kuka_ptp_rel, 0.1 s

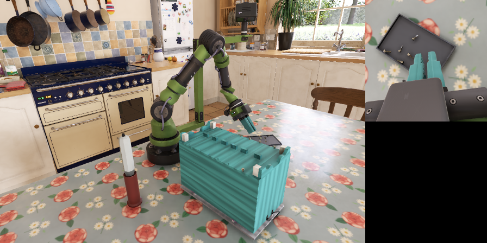R joints -52 36 41 121 -102 74 120, 157 375 56, 64 9 -77, 14 -99 0, 10. Camera 718 -415 500, -75 53 -39, 59 80 -5

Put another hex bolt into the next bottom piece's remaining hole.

PTP_REL {A1 -0.25, A2 0.56, A3 -0.30, A4 0.01, A5 -0.53, A6 -0.04, A7 0.61}
